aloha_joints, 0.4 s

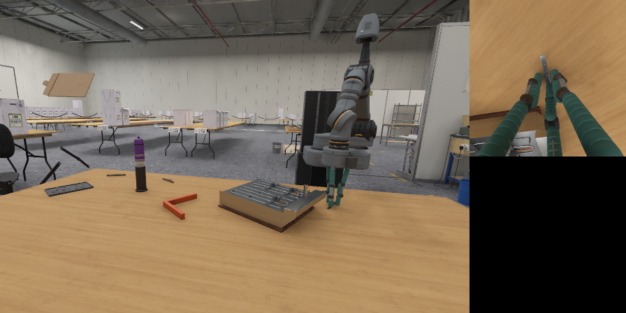R joints -56 84 35 107 -12 46 -41, 464 -42 777, -2 1 -100, -1 100 1, 22. Torso joints 640. Base. Camera 1293 -252 1086, -96 -19 -19, -19 98 2
[-0.971, 1.465, 0.604, 1.870, -0.218, 0.796, -0.710, 0.17, 0.640, 0.000, 0.000, 0.000]

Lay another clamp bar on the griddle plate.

[-0.971, 1.465, 0.604, 1.870, -0.217, 0.796, -0.711, 0.00, 0.640, 0.000, 0.000, 0.000]
